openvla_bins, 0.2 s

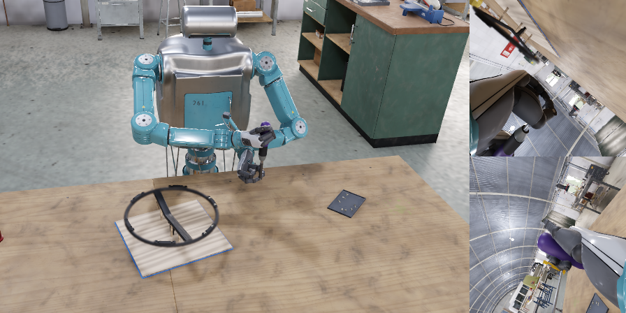R 152 -96 1641, 91 -41 1, 25 52 -82, 0, tips 65 96 78, 21 30 77, 5 27 64. L 94 80 1726, 69 38 -62, 72 -43 54, 0, tips 20 -41 106, 19 -53 106, 7 -45 63. Base. Camera 1093, 5 -85 -52

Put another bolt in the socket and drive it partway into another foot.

127 124 126 128 128 128 0 128 128 128 128 128 128 128 128 128 128 128 128 128 128 128 0 128 127 127 128 128 129 128 128 128 128 128 128
